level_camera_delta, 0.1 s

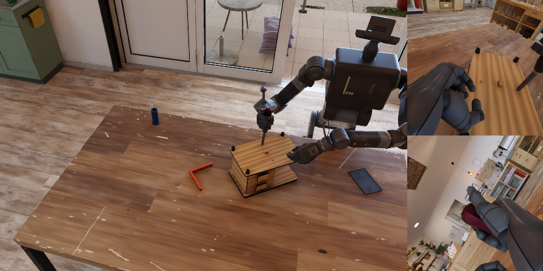R 310 950 1099, 56 -28 -78, -82 -10 -56, 0, tips 68 95 78, 21 34 81, 5 28 68, -11 27 64, -27 39 72. L 386 1096 1046, -52 67 52, 71 0 71, 6, tips 17 -32 106, 18 -62 108, 6 -44 74, -10 -41 65, -21 -39 59. Base. Camera 2065, -1 69 73, 100 1 0

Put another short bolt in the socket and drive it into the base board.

R499505499502501499500t497500503i500499494m500502493r500501494l500500497 L500500500500500500499t500500500i500500500m500501499r500500500l500500499 B500500500
